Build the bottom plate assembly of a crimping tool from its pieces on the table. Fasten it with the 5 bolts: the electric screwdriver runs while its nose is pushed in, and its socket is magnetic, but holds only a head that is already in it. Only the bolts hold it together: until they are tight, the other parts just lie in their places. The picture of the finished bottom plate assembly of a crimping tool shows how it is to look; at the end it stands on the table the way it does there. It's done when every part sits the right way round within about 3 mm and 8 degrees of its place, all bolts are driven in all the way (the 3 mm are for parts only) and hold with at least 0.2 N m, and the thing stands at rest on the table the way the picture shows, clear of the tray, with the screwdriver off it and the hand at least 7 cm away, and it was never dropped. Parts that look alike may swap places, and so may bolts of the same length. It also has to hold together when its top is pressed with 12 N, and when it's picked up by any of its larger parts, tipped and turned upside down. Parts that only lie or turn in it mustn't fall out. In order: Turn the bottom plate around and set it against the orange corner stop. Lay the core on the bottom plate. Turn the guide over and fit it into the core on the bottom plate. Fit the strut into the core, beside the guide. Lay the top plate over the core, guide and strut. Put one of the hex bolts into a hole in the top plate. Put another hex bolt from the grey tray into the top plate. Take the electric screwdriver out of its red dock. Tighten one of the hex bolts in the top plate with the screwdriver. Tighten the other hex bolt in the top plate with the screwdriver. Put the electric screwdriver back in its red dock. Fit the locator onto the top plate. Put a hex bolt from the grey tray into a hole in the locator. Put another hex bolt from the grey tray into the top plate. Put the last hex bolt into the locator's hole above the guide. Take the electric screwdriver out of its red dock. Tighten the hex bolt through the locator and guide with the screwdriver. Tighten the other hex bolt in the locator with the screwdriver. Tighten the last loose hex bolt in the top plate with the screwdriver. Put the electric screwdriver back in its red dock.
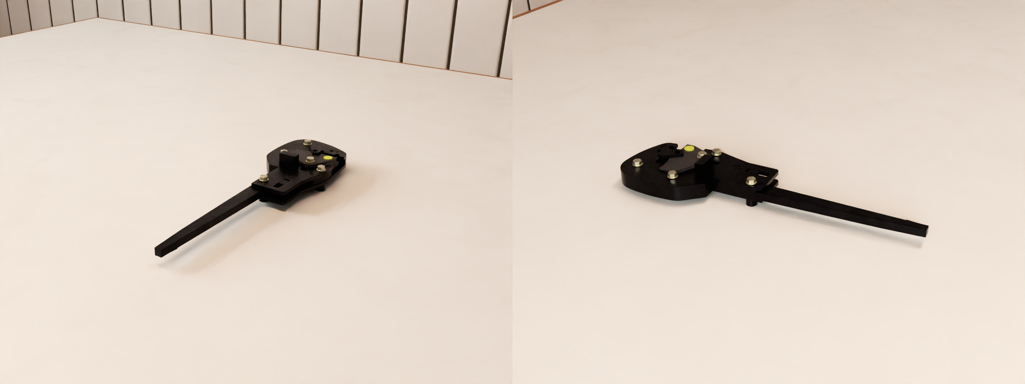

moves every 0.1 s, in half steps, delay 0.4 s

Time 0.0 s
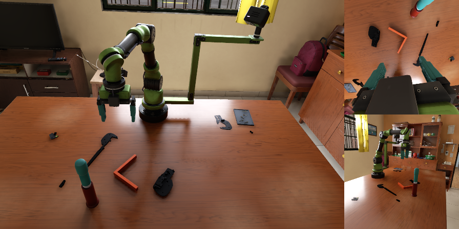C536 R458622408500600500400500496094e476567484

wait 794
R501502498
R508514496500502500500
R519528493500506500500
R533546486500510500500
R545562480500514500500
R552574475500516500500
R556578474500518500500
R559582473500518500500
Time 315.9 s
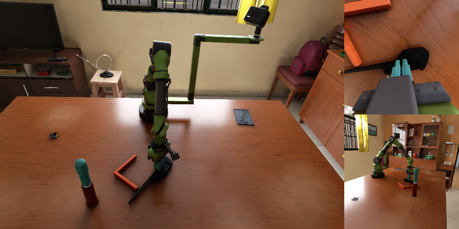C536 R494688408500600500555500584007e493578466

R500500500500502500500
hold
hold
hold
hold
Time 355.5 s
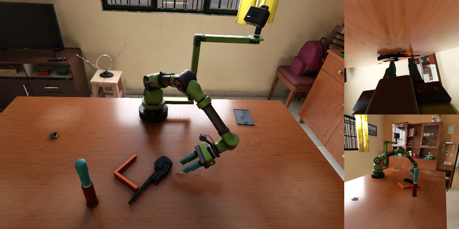C536 R520682406417552482521500402036e519605453

hold
hold
hold
hold
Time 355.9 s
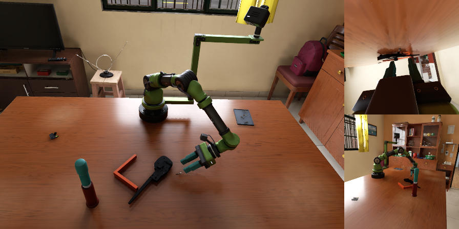C536 R520682406416551481522500402036e520605454

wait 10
R498502499500500500491
R493510499
R487518497500500500480
R484526494
R484528494500498500500
R488524498
R496518499
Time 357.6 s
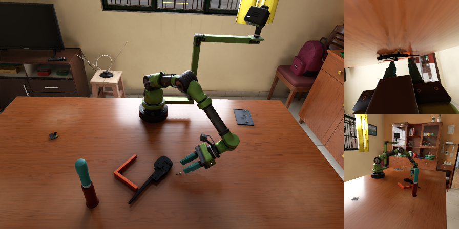C536 R519684405416551481522500402036e519605453

hold
hold
hold
hold
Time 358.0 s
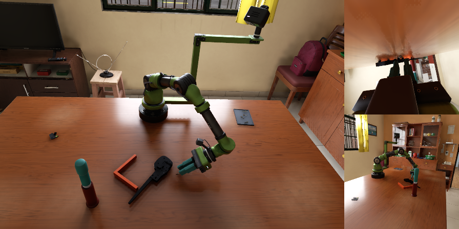C536 R517688405416551481522500403016e518607451

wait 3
R500502500
R500506500
R500506500
R500506500
hold
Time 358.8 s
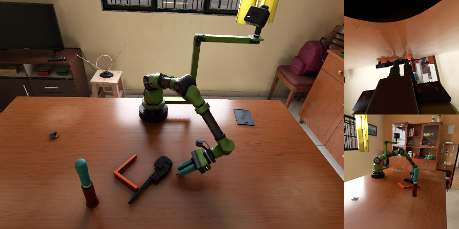C536 R516689405416551481522500403016e518608451

hold
hold
hold
hold
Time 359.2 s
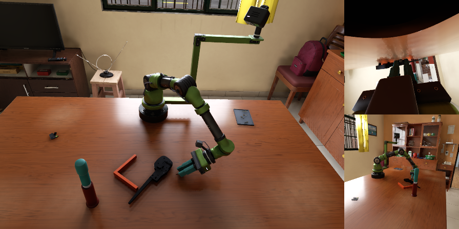C536 R516691405416551481522500403016e519609451

hold
hold
hold
R500498500500500500484
hold
R500498500
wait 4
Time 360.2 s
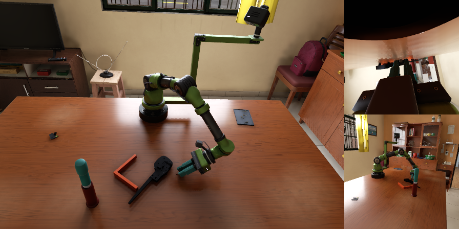C536 R516691405416551481522500403016e519609451

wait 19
R500498500
R502486501
R500468500
R497446500501502496500
R492430501502504491500e469448516
R483416499504506483500
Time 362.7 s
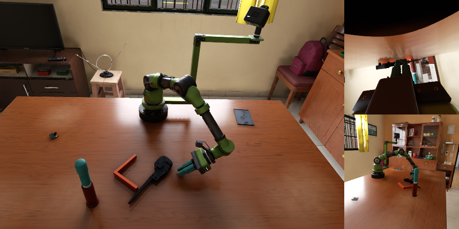C536 R517689405416551481523500403008e519608451

R474408497506510474500
R471406494507512467500
R471412494507514464500
R471422491505514460500
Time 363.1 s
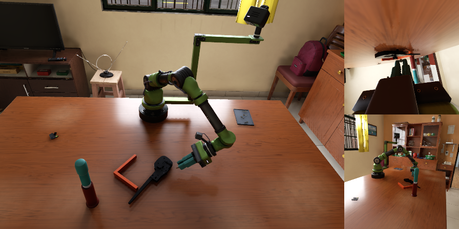C536 R515678405419556483521500402008e515601454

R469434490503516456500
R466460490503516453500e425470521
R462486492501518452500
R461498494500518450500
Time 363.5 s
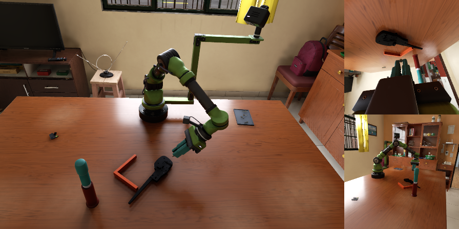C536 R509658403434575492512500401008e501585460

R465502495498518449500
R465512495498516449500
R465526495495516449500
R465546495493518450500
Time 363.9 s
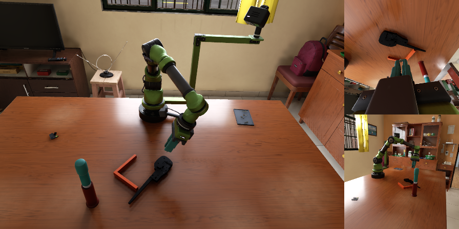C536 R502651402464593500499500400008e485578465

R465564495491518451500
R470570496492516454500
R473566495492514460500
R477560496493510471500
